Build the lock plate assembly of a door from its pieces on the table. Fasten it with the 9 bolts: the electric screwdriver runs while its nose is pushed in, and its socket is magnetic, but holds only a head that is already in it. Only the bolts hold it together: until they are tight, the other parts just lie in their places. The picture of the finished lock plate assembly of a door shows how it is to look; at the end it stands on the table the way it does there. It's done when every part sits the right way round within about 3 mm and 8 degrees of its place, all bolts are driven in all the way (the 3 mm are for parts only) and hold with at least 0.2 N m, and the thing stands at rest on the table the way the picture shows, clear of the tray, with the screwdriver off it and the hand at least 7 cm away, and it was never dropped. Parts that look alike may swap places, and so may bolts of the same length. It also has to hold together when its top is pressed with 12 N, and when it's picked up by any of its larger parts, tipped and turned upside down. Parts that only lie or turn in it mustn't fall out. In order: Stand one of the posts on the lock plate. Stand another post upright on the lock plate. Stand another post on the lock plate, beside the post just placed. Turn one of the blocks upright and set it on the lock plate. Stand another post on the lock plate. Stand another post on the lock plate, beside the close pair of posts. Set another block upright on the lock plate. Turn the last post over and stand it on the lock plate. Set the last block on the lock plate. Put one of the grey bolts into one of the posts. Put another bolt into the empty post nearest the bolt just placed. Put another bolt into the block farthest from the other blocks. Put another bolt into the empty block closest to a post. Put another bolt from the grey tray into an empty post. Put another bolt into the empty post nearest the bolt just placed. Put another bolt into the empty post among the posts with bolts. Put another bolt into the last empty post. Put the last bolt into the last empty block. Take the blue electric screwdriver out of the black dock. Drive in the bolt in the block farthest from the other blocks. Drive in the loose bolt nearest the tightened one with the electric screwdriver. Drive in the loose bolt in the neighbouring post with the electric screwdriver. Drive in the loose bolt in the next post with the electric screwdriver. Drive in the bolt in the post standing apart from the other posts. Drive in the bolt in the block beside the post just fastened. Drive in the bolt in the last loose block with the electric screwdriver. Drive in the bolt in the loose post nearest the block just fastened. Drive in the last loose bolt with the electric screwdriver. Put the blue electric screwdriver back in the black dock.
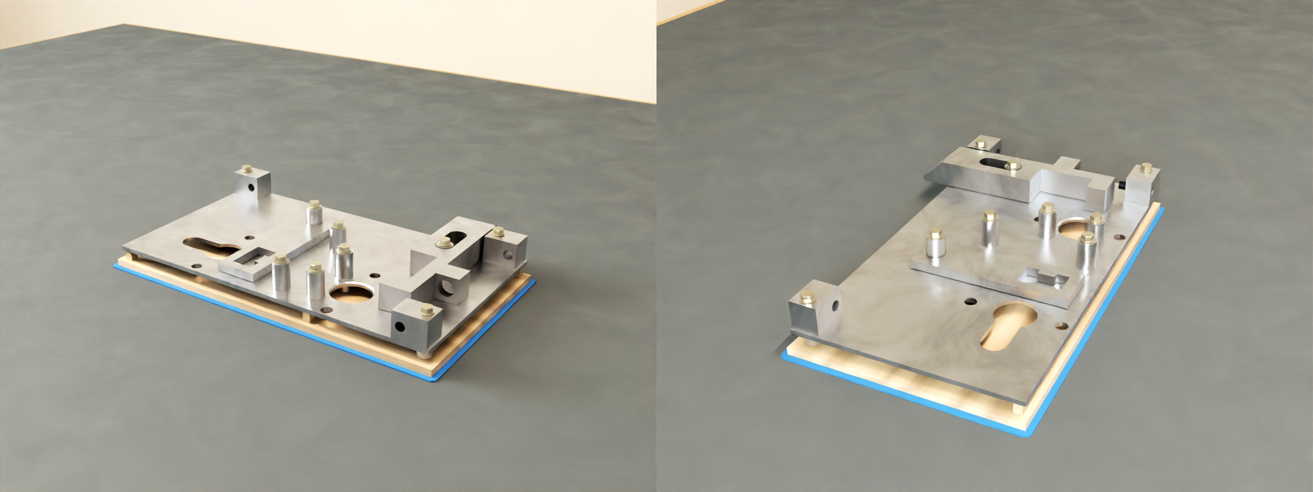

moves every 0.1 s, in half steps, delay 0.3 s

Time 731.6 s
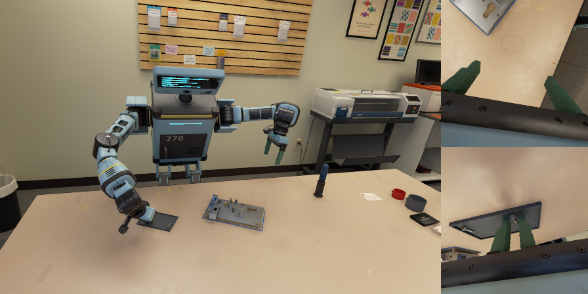C522 R437682473514582556403500524015e387613502 L571629536484599495472500596110e597588613

R500500500
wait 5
R502500499500500500492
hold
R500500500
hold
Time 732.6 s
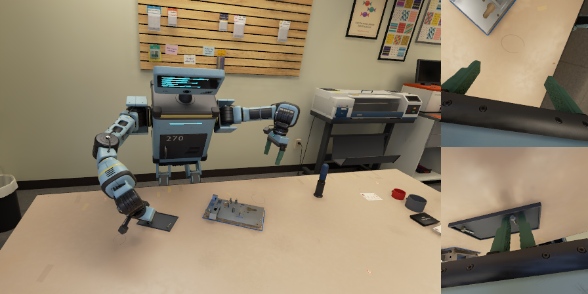C522 R437682473514582556403500525014e386613502 L571629536484599495472500596110e597588613

R500500500500500500497
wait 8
R500494500
R500484500
R504470500497500499500
R514458503494498500500
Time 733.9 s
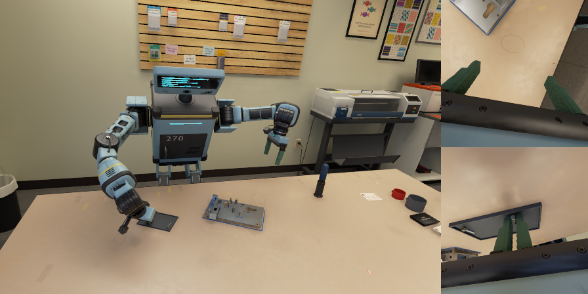C522 R437682473514582556403500524008e387613502 L571629536484599495472500596110e597588613

R535454508482494504500
R559456516469488508500
R574460526458484507500e508438499
R579466534452484508500
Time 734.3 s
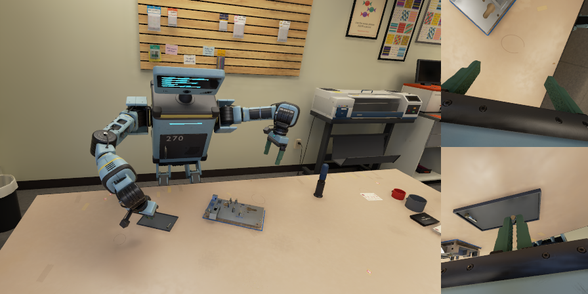C522 R439675473513584553403500524008e385610502 L570629536484599495472500596110e597588613

R581470534449482506500
R580478532448482505500e541442502
R581478529447482501500
R580486530447482501500
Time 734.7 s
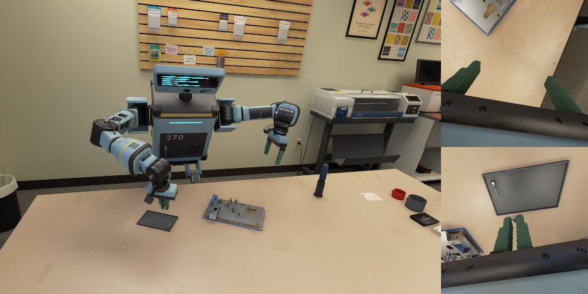C522 R455667479503597524401500512008e386597501 L570629536484599495472500596110e597587613

R583488527446482499500
R582496525448482498500
R584498524447482494500e587472521
R585500528446482493500
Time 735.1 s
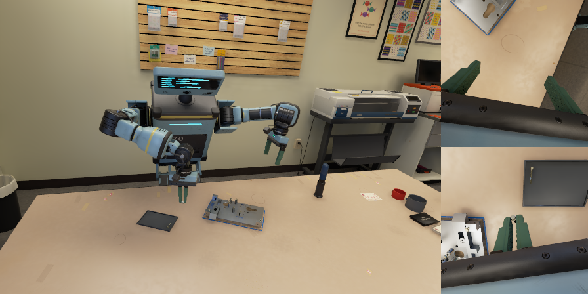C522 R473663486501599484400501498008e397586502 L570629536484599495472501596110e597589613

R586504530448482492500
R583506528450482491500
R573512524458484490500e585516532
R556518519469488492500 Le500498500
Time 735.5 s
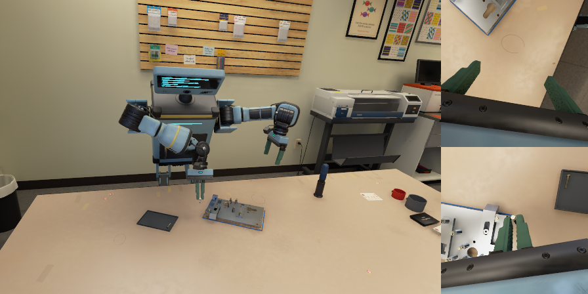C522 R491663491509585448401501484008e416581507 L571629536484599495472500596110e597588613

R537520512481494494500e536538510
R518522508
R509508501e501522497
Le500506500
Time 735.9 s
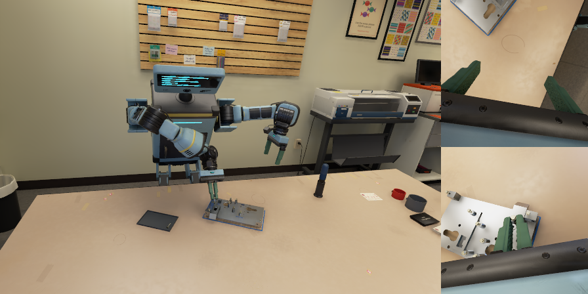C522 R505666496520567428404500473008e434584513 L570630536484599495472500596110e597587613

Re497504497
R498502501500498500500
hold
hold
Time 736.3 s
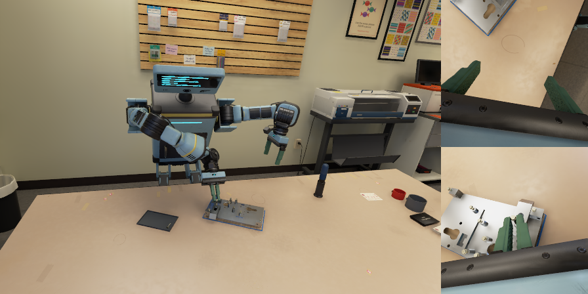C522 R507669497521565427404501474008e436590513 L570630536484599495472500596110e597587613

hold
hold
hold
hold
hold
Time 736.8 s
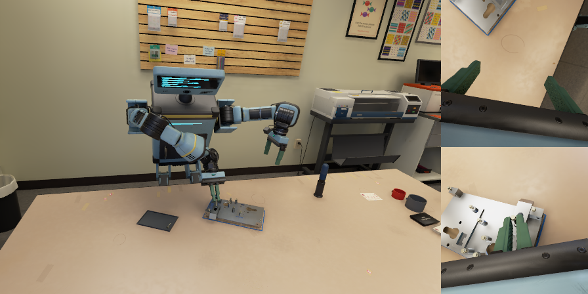C522 R507668497521565427404501473008e435590513 L571629536484599495472500596110e597588613

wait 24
R499502498
R500504496
R500506496
R499506498
R498506501
R500504500e499510496
R500504500e496516495 Le500500500
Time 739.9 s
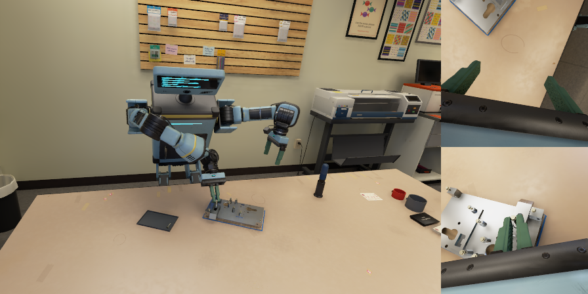C522 R507669496521565427404501473008e435591513 L571629536484599495472500596110e597588613

Re492518495
Le501490502
hold
hold
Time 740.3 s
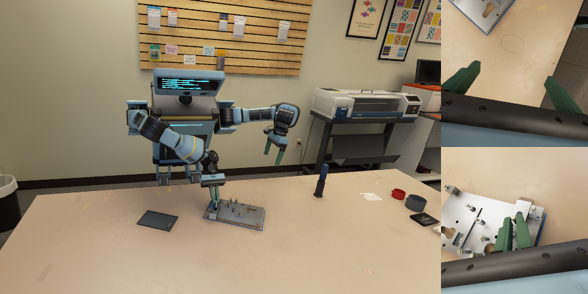C522 R507670496521565427404501473008e435593512 L571629536484599495472501596110e597589613

R502500499 L499498498
hold
L500502500
hold
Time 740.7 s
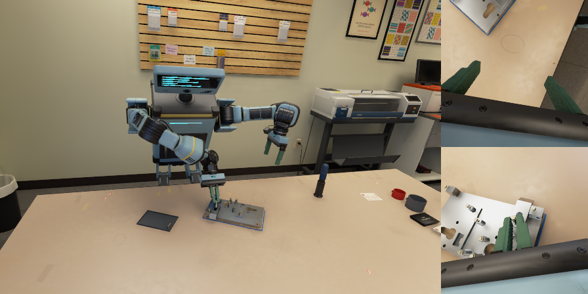C522 R507670496521565427404501473008e434595512 L571630536484599495472500596110e597588613

hold
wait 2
R498500501
R498502501
R499506498
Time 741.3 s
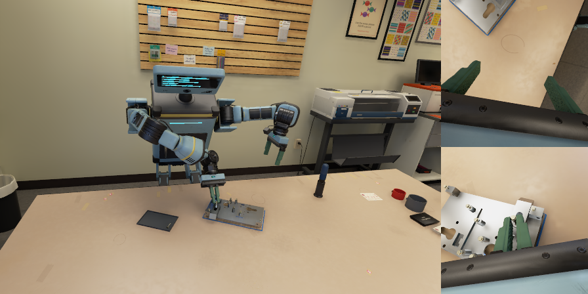C522 R507670496521565427404501473008e434595512 L570630536484599495472500596110e597588613

R500510500
R500512500
R501508502
R501506502
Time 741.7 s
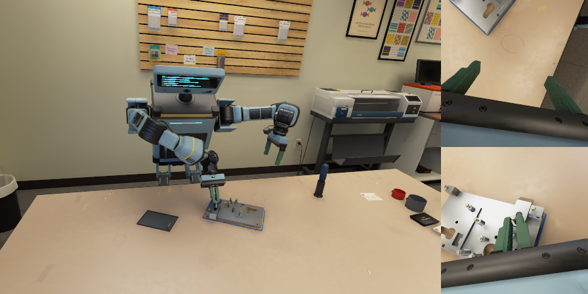C522 R507671496521565427404501473008e434595512 L571630536484599495472500596110e597588613

R501506502
hold
hold
hold
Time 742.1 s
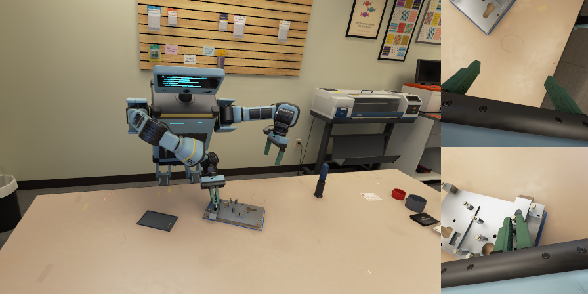C522 R507673496521565427404501473008e434597512 L570630536484599495472500596110e597588613

hold
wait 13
R500500500500500500504
hold
R500498500
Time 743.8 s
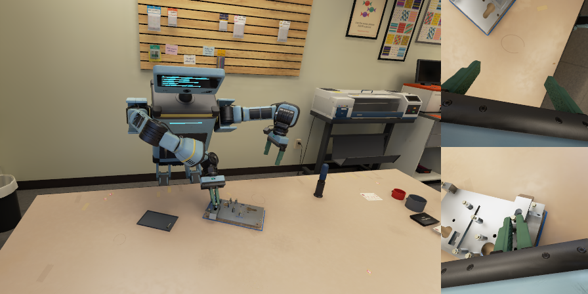C522 R507673496521565427404501473008e434597512 L570630536484599495472500596110e597588613

R500492500
R498484501
R498474501
R499468498
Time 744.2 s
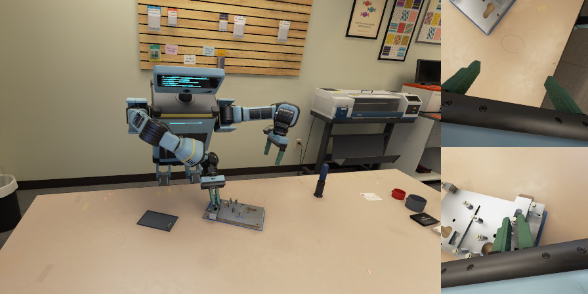C522 R507673497521565427404501473012e434597512 L570630536484599495472500596110e597588613

R499472498e498478501
R498482501 Le500496500
R501490502
hold
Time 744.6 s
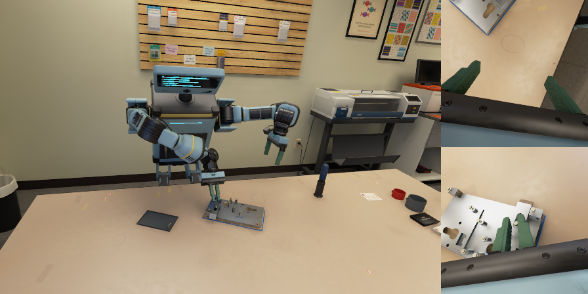C522 R507667496521565427404501473012e433594511 L570630536484599495472500596110e597588613

hold
hold
hold
B500500507
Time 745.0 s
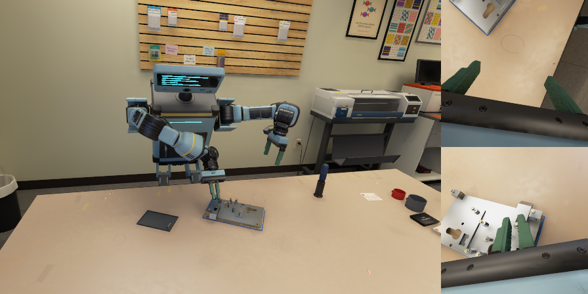C522 R507666497521565427404501473012e433591512 L570630536484599495472500596110e597588613

B500500522
B500499539
B500499553
B500499562
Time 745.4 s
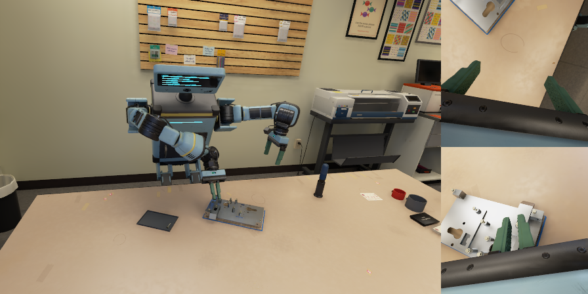C522 R508666497522565427404501471012e434591512 L572630538484599495470500596110e597588614

B500499566
B500499564
B500499556
B500500544
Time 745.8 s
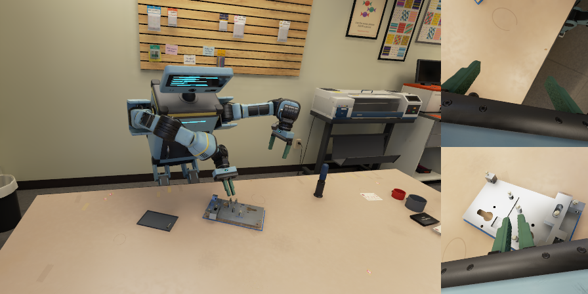C522 R527666509534565432410501456012e450591510 L583630559485599492455500589110e596588635

B500500528
B500500511
hold
hold
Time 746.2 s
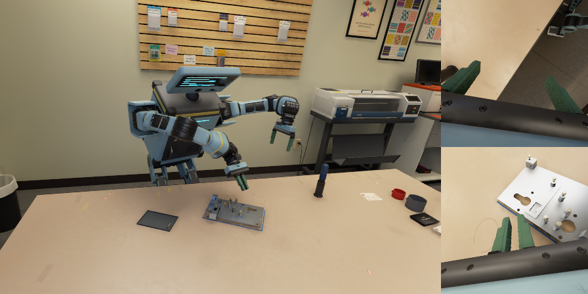C522 R543666522544565438418501443012e468591512 L590630580487599490442501581110e591588660

hold
hold
hold
hold
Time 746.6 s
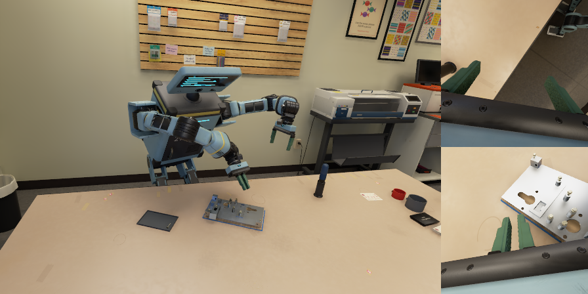C522 R544666523545565438419501442012e470591512 L591630581487599490441500581110e590588663

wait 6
R500498500500500500513
R495492498
R486484492503502501500
R473482485509506507500
R459482475518508513500
R439484463528514517500e442474453
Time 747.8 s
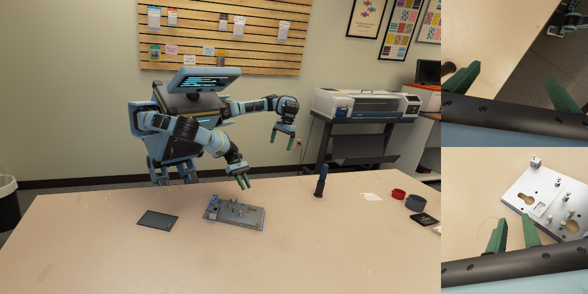C522 R543664522544565438418501442025e469590512 L591630581487599490441500581110e590588663

R427488453536518521500 Le500500500
R421494449542520521500e417488444
R417502450545522522500 Le502510499
R420492447545522517500
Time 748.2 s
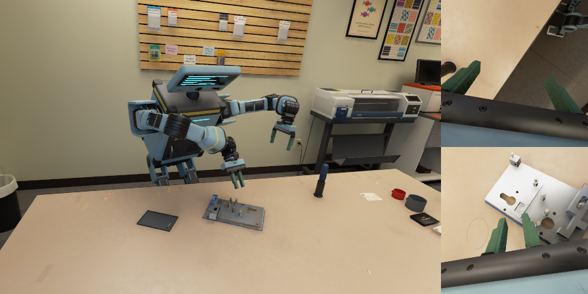C522 R532660516532578446414501449025e461586505 L591629581487599489441501581110e590587663

R416508446547522517500
R419500443547522512500
R416502446547522512500e405520469
R416502448547522510500 Le500500500
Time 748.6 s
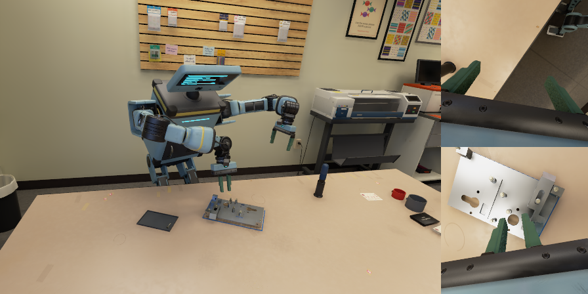C522 R515660505513595472407503464025e442586493 L591630581487599490441500581110e590588663

R420504451547522506500
R422506452546522502500
R419516456546522502500
R426512455545520500500
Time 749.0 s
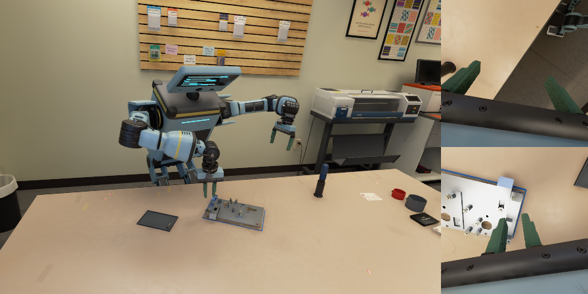C522 R497660493504600505402505482025e421590486 L591629581487599490441501581110e590588663

R429514454544520498500
R431520453541520495500
R430526456540520493500
R430530456536518493500
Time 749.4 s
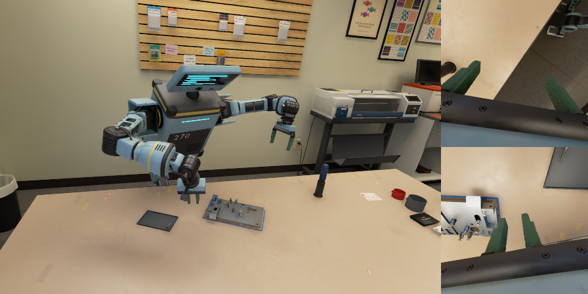C522 R480663483508592538400508500025e405598484 L591630581487599490441500581110e590588663

R434534454531516492500
R445536461524512495500
R460536472516508496500e502524499
R477530483 Le500500500
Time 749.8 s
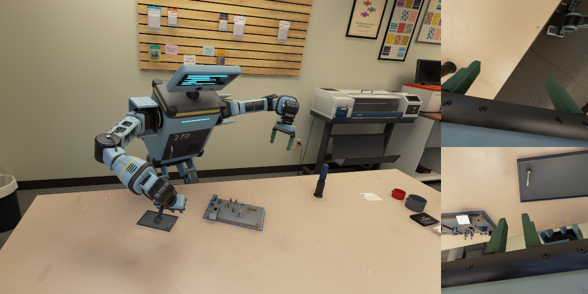C522 R465669473519577561402511517025e396607486 L591630581487599490441500581110e590588663

R490524491
R499512496
R498510501501500502500
hold
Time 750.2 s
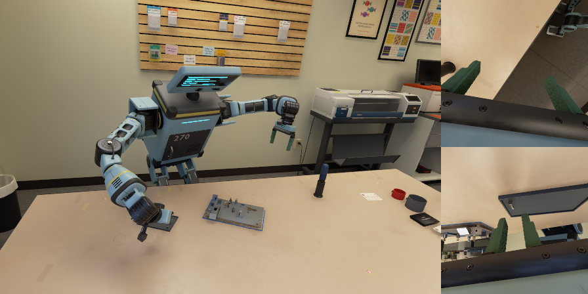C522 R457675468524570567403512523025e396612486 L591630581487599490441501581110e590588662

hold
hold
hold
hold
hold
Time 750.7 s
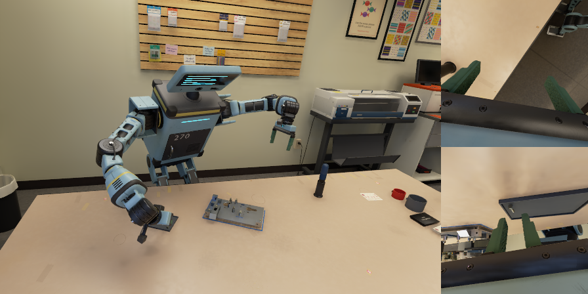C522 R457677468524570567403511523025e397613486 L591630581487599490441500581110e590588663

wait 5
R502502499500500500488
R504506500500502500500
R506508500
R504508499
R502508499
R500510500
R502512499
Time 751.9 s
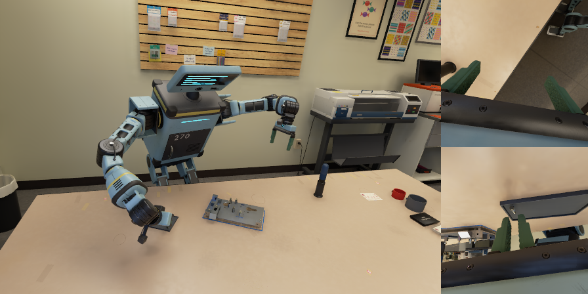C522 R458678468525570567404511524013e397613486 L591630581487599490441500581110e590588663

R500510500
R500506500
hold
R500504500
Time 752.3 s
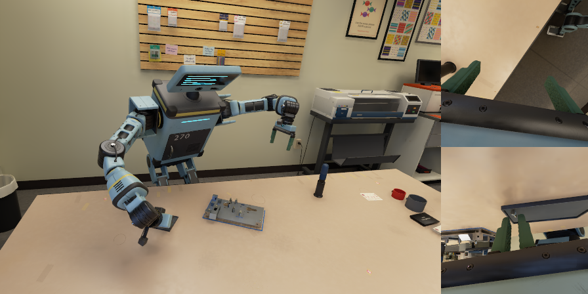C522 R458680468525570567403511524013e399615486 L591630581487599490441500581110e590588663

hold
R500504500
R501504502
R501504502
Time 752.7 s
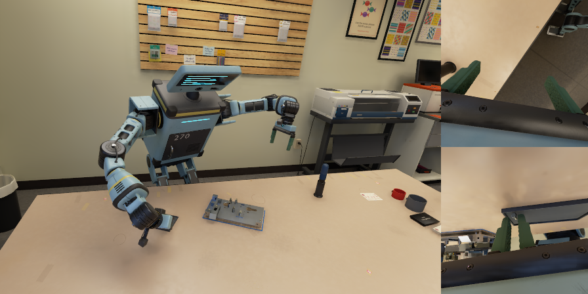C522 R458681468525570567403511524013e399615486 L591630581487599490441500581110e590588663

R500500500
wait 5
R501500502500500500493
hold
hold
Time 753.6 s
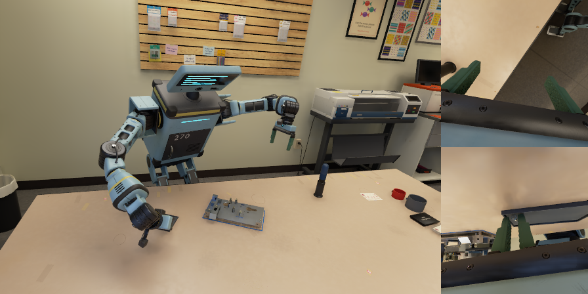C522 R458681468525570567403511524013e399616486 L591630581487599490441500581110e590588663

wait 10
R500498500
R500488500
R503476503498500501500
R508462510494498502500
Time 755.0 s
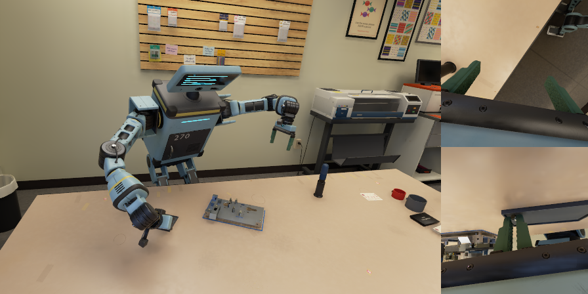C522 R458681468525570567403511524008e399615486 L591630581487599490441500581110e590588663

R519454521488494502500
R533452537475488507500
R544456550461482510500
R548462554452480509500e499444496
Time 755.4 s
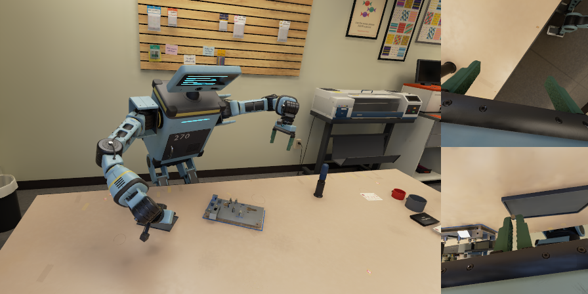C522 R459675469523573565403511522008e396613486 L591630581487599490441500581110e590588663

R550470558450478508500
R551478562449478506500
R551486562448478505500
R553490561449478500500
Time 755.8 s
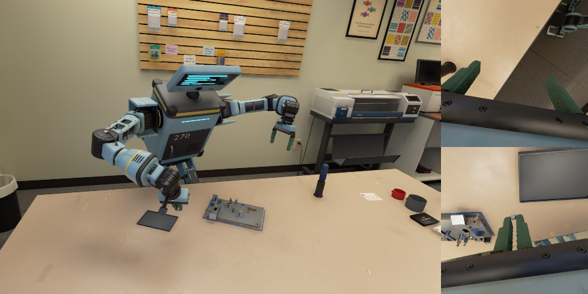C522 R469667480510590542401509506008e393603486 L591630581487599490441500581110e590587663

R553494561448478498500e561464498
R552496559449480496500 Le500502500
R552496559448480492500e583472505
R550500560448480492500
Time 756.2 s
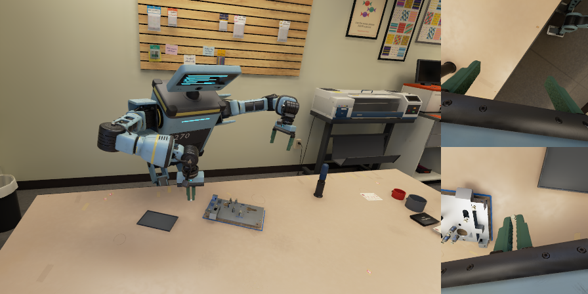C522 R480664493504600506401505487008e401594485 L591630581487599490441500581110e590587663

R554496559448480487500
R552506559452480486500e610498525
R550506558458482484500
R543512552465486486500
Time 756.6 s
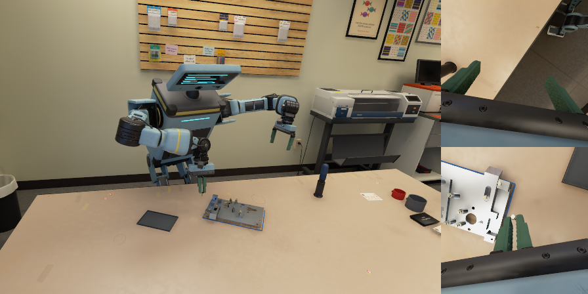C522 R492663506512594468404502471008e419588486 L591630581487599490441500581110e590587663

R533518543477490489500e578518531
R519520527490496495500 Le500506500
R507514512
R503504503499500498500
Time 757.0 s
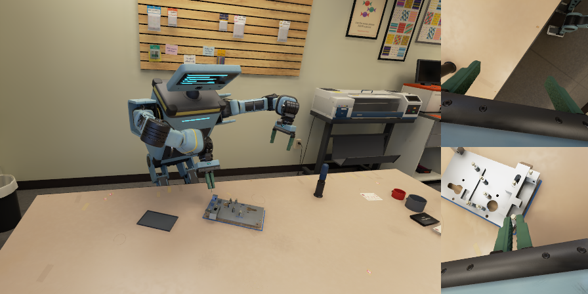C522 R502665518526579445409501459008e441590492 L591630581487599490441500581110e590587663

hold
hold
hold
hold
